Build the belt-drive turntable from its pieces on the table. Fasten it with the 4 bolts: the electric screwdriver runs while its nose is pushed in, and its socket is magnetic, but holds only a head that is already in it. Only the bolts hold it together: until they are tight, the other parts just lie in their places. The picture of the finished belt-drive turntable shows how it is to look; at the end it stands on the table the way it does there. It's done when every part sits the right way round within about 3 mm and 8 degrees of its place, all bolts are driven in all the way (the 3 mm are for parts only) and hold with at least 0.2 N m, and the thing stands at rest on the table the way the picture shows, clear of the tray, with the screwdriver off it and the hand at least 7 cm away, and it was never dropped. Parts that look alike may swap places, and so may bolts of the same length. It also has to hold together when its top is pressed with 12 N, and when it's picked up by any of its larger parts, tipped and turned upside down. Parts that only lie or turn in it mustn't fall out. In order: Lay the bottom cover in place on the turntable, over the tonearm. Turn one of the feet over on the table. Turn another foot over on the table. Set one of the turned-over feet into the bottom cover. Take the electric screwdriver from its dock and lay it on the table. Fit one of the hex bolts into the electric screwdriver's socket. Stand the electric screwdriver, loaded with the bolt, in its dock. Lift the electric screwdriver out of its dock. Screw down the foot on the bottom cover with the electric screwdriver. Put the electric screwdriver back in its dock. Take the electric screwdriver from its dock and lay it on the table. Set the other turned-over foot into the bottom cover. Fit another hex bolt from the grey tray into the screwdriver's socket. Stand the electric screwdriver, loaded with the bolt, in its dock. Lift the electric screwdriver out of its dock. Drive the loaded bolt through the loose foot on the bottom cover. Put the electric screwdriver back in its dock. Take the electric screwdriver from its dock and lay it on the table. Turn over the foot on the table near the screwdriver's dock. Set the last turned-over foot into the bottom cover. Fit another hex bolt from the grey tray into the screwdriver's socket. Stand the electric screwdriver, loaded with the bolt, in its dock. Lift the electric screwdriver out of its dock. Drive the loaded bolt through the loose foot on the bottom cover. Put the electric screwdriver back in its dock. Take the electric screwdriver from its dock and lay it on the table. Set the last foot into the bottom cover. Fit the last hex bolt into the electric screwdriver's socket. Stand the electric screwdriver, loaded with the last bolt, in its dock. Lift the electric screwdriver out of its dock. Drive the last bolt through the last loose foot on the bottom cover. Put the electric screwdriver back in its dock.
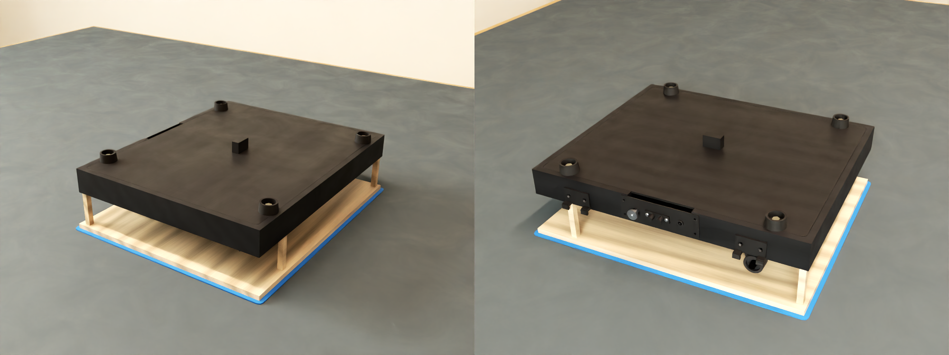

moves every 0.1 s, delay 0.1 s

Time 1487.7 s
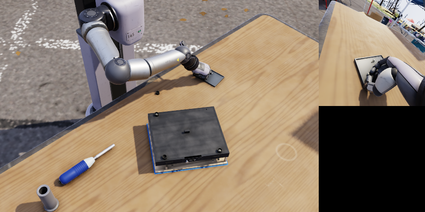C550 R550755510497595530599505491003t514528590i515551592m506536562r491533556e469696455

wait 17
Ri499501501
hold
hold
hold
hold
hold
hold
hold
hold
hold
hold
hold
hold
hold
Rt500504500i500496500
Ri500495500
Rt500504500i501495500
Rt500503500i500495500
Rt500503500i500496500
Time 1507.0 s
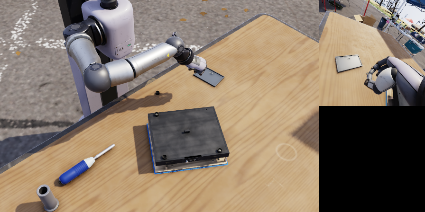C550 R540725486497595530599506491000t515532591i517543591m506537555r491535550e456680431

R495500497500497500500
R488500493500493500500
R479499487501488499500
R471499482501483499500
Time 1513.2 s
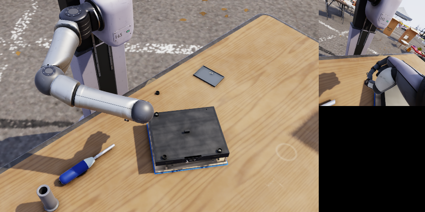C550 R476726429463593504514501599000t515533591i516543592m506537555r491535550e422677425

R492511491500480500500e510498499
R491513490500477500500e512494499
R490513489500476500500
R489513489500475500500e511490499
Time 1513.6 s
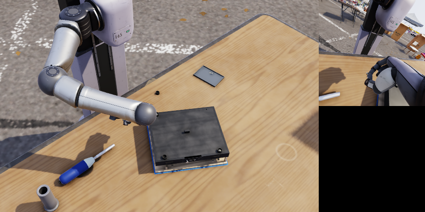C550 R474730426463593497494501600000t515533591i516543592m506537555r491535550e425676424

R488513489500475500500e510489500
R489514489499475500500e511487500
R490516490499475500500
R493519493499475500500e513490500
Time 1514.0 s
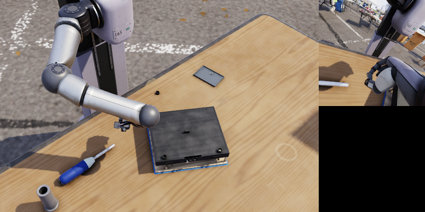C550 R470734422465593488469501595000t515533591i516543592m506537555r491535550e429673424

R495522495500475500500e514492500
R497522497500476500500e516491501
R499522499500479500500e517492501
R500519500499483500500
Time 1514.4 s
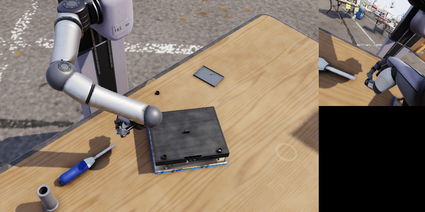C550 R469741420469593480446500584000t515533591i516543592m506537555r491535550e433671424

R500516501499487500500
R500511501500491500500
hold
hold
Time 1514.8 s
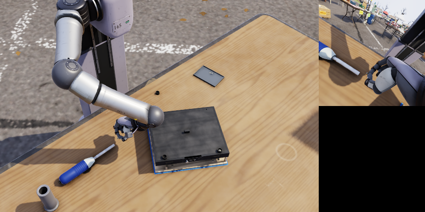C550 R469746419472593475435500576000t515533591i516543592m506537555r491535550e436671425

hold
hold
hold
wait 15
Rt500504497
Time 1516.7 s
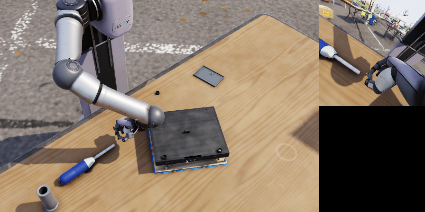C550 R469746419473593475434500575000t515533591i516543592m506537555r491535550e436671425

hold
hold
hold
hold
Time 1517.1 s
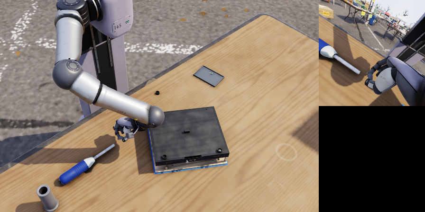C550 R469746419473593475434500575000t515533590i516544592m506537555r491535550e436671425

hold
hold
Rt500503498
hold
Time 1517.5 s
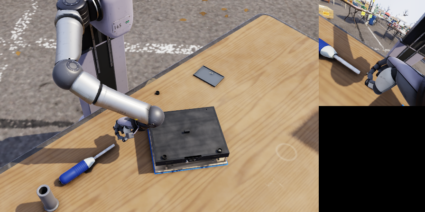C550 R469746419473593475434500575000t515533590i516544592m506537555r491535550e436671425

hold
hold
hold
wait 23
Ri500497498
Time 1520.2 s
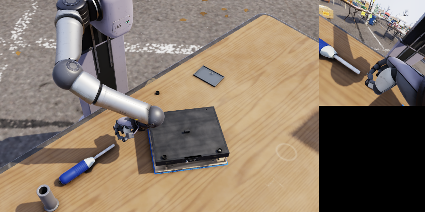C550 R469746419473593475434500575000t515533590i516544592m506537555r491535550e436671425

hold
Rt501503499
hold
hold
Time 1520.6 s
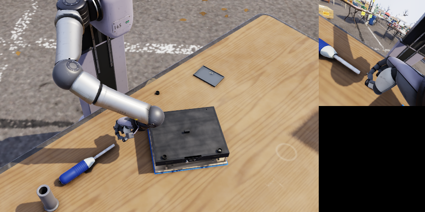C550 R469746419473593475434500575000t515533590i516543592m506537555r491535550e436671425

hold
R499502501
R498506501499500500500
R496510500
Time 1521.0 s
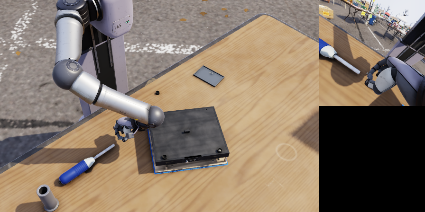C550 R468747419473593475434500575000t515533590i516543592m506537555r491535550e436671425

R494512499499500499500
R494512498
R494510498
R496506498
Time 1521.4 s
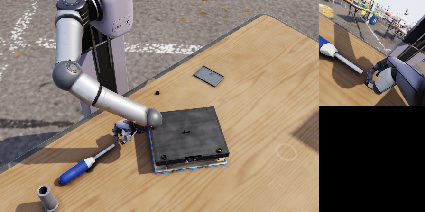C550 R467750419473593475434501575000t515533590i516543592m506537555r491535550e436672425

R498503499
hold
hold
hold
